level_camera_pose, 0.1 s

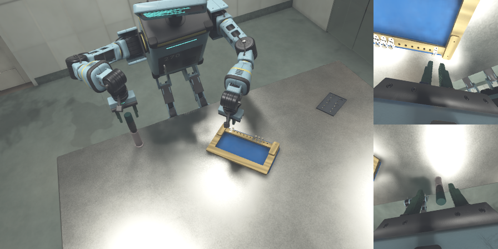R -370 917 875, -1 100 -2, -94 -1 -35, 62. L 87 1106 967, 4 96 26, -86 -10 50, 16. Base. Camera 1197, -9 75 66, 99 12 0
R407729469499600498406499465062 L522776492504596526414490550016 B500500500

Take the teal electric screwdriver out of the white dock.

R403730478499600499406499467062 L522777492
